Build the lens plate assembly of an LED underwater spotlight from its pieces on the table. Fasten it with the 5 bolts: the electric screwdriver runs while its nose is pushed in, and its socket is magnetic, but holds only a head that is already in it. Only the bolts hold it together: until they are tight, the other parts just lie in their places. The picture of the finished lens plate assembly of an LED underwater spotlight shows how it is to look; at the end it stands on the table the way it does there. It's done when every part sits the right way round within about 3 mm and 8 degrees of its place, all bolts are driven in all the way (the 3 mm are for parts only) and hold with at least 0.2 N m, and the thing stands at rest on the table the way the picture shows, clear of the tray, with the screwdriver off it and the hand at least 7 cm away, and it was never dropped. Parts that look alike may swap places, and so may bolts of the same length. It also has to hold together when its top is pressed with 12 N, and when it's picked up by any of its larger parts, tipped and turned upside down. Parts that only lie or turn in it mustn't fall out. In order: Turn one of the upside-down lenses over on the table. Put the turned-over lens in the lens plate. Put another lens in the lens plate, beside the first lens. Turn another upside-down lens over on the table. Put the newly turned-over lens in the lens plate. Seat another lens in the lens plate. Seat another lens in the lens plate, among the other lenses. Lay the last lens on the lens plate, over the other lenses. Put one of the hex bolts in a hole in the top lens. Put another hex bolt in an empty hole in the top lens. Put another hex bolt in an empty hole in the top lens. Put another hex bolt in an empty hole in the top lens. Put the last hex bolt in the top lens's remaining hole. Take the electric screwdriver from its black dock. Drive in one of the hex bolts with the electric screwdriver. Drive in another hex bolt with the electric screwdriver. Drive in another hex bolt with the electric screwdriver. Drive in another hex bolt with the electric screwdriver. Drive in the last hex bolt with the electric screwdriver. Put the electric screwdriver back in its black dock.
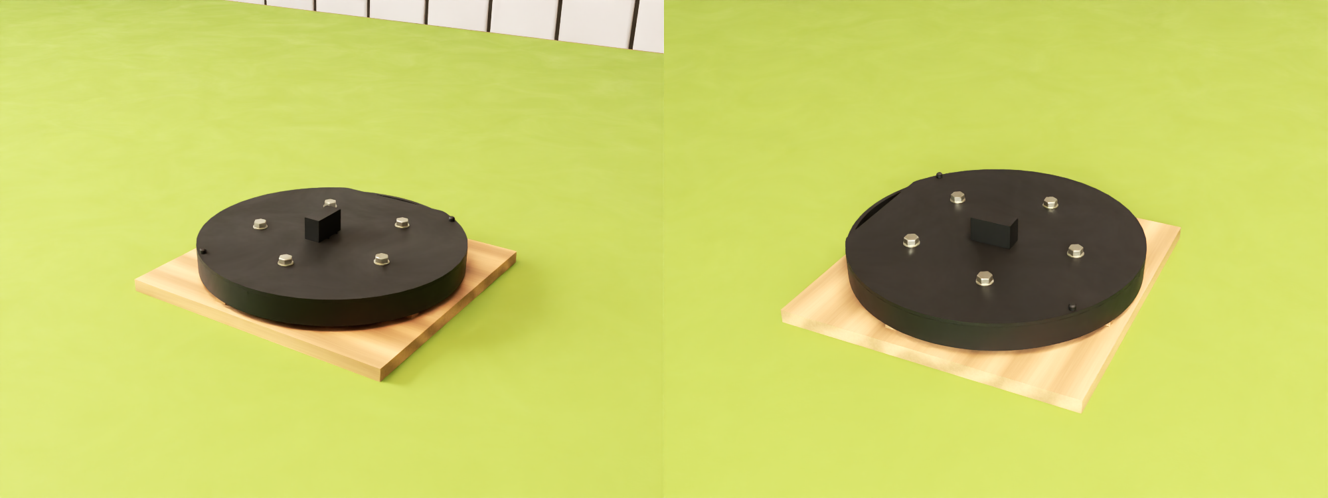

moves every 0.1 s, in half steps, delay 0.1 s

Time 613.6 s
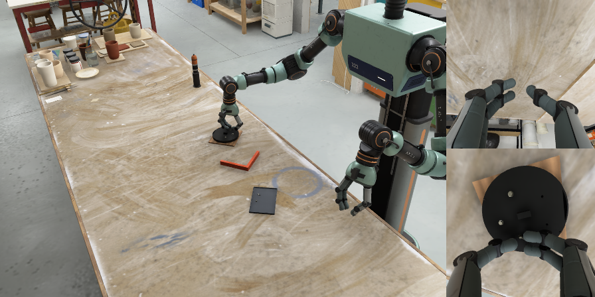C535 R492769680500600500414500551008t500487630i512512631m488512631e568701700 L579720482473593474562496422017t500518646i512484646m488484646e662707512

R508494513497506495500
R508496513497506497500
R508496509497506497500
R506496506
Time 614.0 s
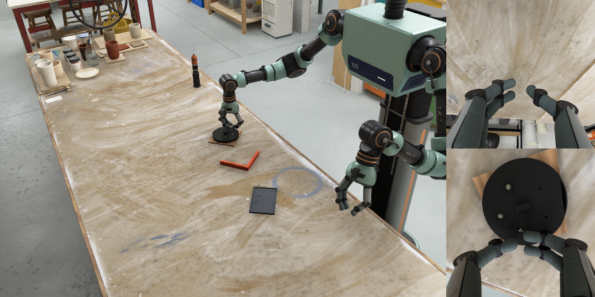C535 R493768682503600498416504555008t500487630i512512631m488512631e568700703 L579720482473593474562496422017t500518646i512484646m488484646e662707512

hold
hold
R502498501
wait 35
R502498501500498500500
R503504499500492500500
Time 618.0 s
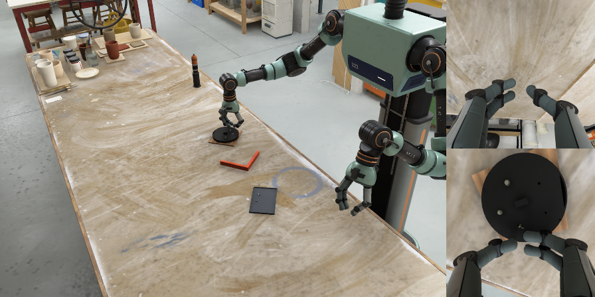C535 R494768683504600497417505556008t500487630i512512631m488512631e568699704 L579720482473593474562496422017t500518646i512484646m488484646e662707512

R503508499500486500500
R503508499500486500500
R502506501
R502504501
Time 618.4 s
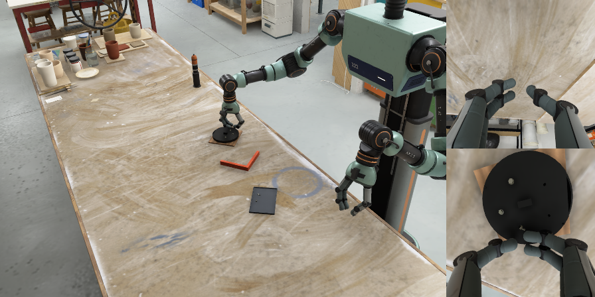C535 R494769683505600497413505549008t500487630i512512631m488512631e568700702 L579720482473593474562496422017t500518646i512484646m488484646e662707512

R502504501
hold
hold
hold
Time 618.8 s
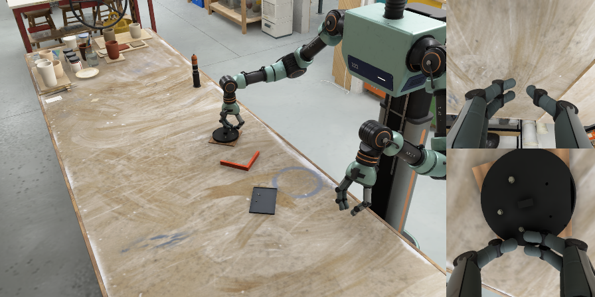C535 R494771683505600497413505548008t500487630i512512631m488512631e568700702 L579720482473593474562496422017t500518646i512484646m488484646e662707512

hold
R503500499
hold
R502500501
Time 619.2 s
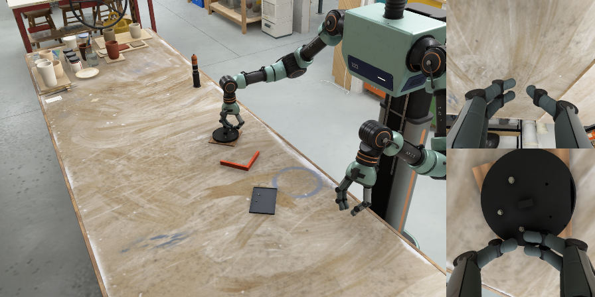C535 R494771683505600497413505549008t500487630i512512631m488512631e568700702 L579720482473593474562496422017t500518646i512484646m488484646e662707512

hold
hold
hold
hold
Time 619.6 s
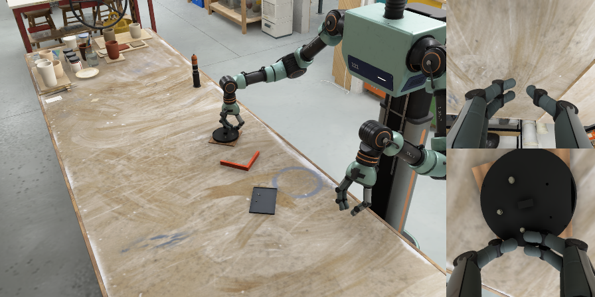C535 R494771683505600497413505548008t500487630i512512630m488512630e568700702 L579720482473593474562496422017t500518646i512484646m488484646e662707512

hold
hold
R503498503
hold
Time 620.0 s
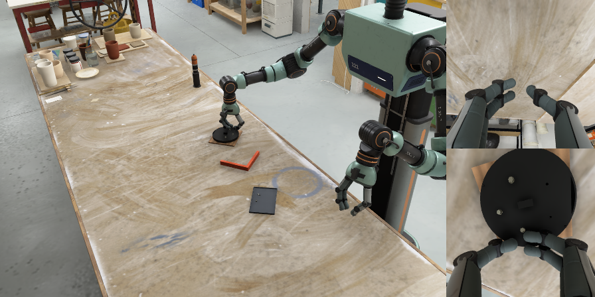C535 R494771683505600497413505549008t500487630i512512630m488512630e568700702 L579720482473593474562496422017t500518646i512484646m488484646e662707512

hold
hold
R503500499
hold
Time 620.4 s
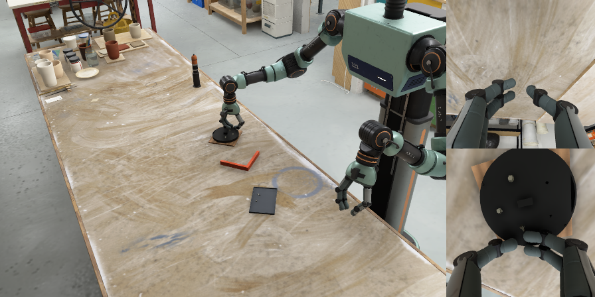C535 R494771683505600497413505549008t500487630i512512630m488512630e568700702 L579720482473593474562496422017t500518646i512484646m488484646e662707512

R500500500i500499501
hold
Ri500500501
R502498501
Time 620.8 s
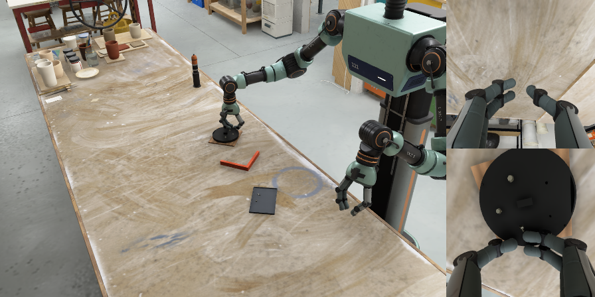C535 R494771683505600498413505549007t500487630i512511630m488512630e568700702 L579720482473593474562496422017t500518646i512484646m488484646e662707512

R501498503
R501496503i500501501
R501494504
R501492504
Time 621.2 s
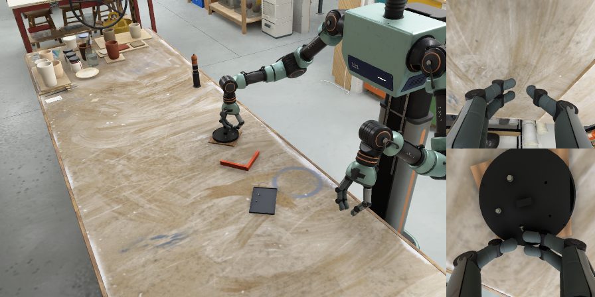C535 R494771684505600497413505548008t500487630i512511631m488512630e568700702 L579720482473593474562496422017t500518646i512484646m488484646e662707512

R503488503i500501500
R504486501i500500499
R503488499
R501492498
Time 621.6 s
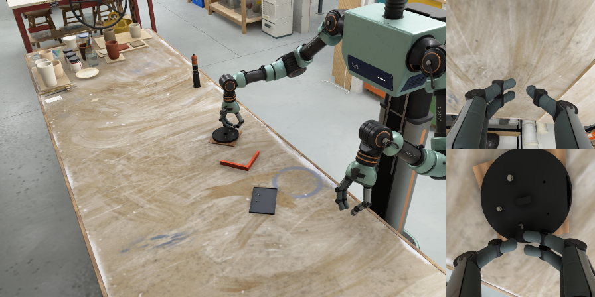C535 R494769684505600497413505549008t500487630i512512631m488512631e568699703 L579720482473593474562496422017t500518646i512484646m488484646e662707512

hold
hold
hold
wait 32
R503498499500506500500
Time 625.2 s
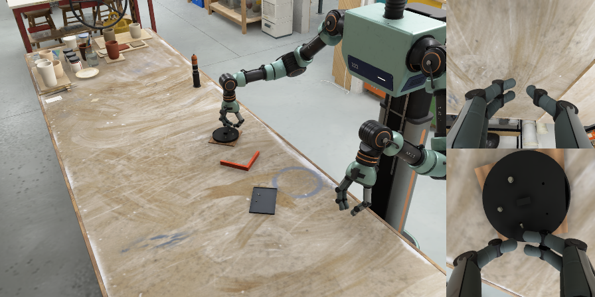C535 R494768684505600497413505549008t500487630i512512630m488512631e568699703 L579720482473593474562496422017t500518646i512484646m488484646e662707512

R503496497500520500500
R506496494500532500500
R506498494500536500500
R504500493500536500500
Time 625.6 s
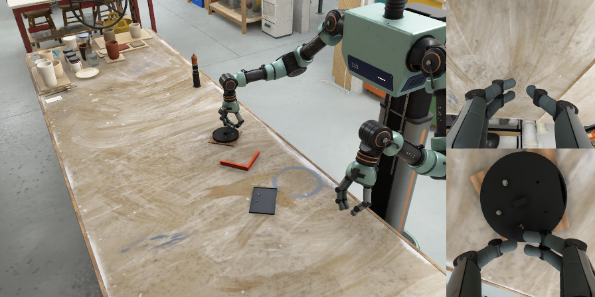C535 R494768683505600497421506561008t500487630i512512630m488512631e568699703 L579720482473593474562496422017t500518646i512484646m488484646e662707512

R504498493500536500500
R504500493500534500500
R504504493500532500500
R504506493499528502500
